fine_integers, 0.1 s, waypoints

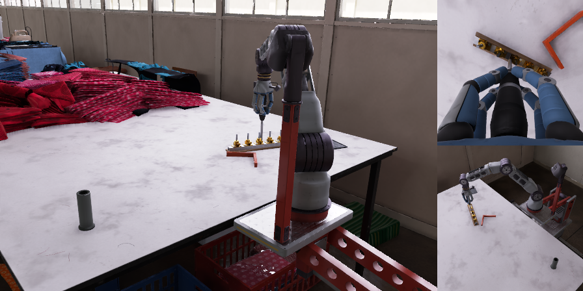R 854 -378 179, 1 -2 -100, -12 99 -2, 5, tips 19 -11 146, 18 10 145, -18 10 145, -18 -12 146. Base. Camera -368 975 635, 71 -63 -33, -66 -75 2
85365,-37775,17909,-1875,31314,-302,484,1869,-1075,14575,1842,1009,14538,-1842,1046,14543,-1842,-1160,14568,0,0,0

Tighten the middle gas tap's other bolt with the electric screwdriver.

85272,-37703,17948,-1791,31388,-153,0,1572,507,13790,2642,-1194,13343,-1042,-1246,13245,-1042,1228,13278,2,-26,-2
